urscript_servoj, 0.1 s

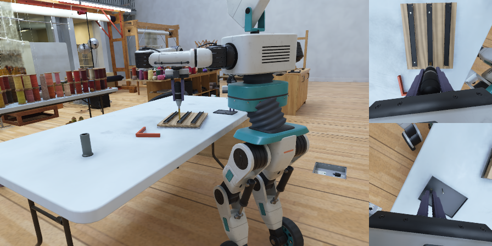R joints 67 38 -78 94 -108 89 -86, 475 -184 24, -1 0 -100, 63 78 -1, 10. L joints 91 60 -85 118 -86 95 23, 396 260 167, 0 0 -100, -57 -82 0, 37. Torso joints 327. Base. Camera -877 878 409, 86 -44 -26, -47 -88 -5
servoj([1.1657, 0.6647, -1.3545, 1.6483, -1.8847, 1.5570, -1.5078]) # right
rq_move(235) # right
servoj([1.5886, 1.0547, -1.4755, 2.0577, -1.5086, 1.6648, 0.3984]) # left
rq_move(181) # left
set_torso([0.327])
set_base([0.000, 0.000, 0.0000])

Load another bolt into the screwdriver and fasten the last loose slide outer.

servoj([1.1536, 0.6651, -1.3615, 1.6471, -1.8999, 1.5385, -1.5099]) # right
servoj([1.5860, 1.0551, -1.4762, 2.0566, -1.5117, 1.6629, 0.3965]) # left
rq_move(235) # left
set_base([0.000, 0.000, 0.0004])
